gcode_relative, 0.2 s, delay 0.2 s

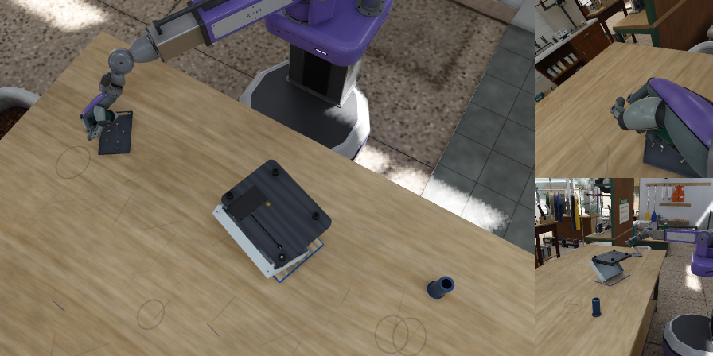R 748 -271 117, 61 60 -52, 58 -78 -23, 0, tips 37 65 102, 18 32 74, 6 29 74, -8 26 70, -21 28 72. Base. Camera 1023 477 1300, -33 -22 -92, -53 85 -2

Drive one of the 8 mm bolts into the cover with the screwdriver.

G91 G1 X9.7 Y-12.0 Z-15.5 A-3.3 B4.6 C-5.7 S0.0
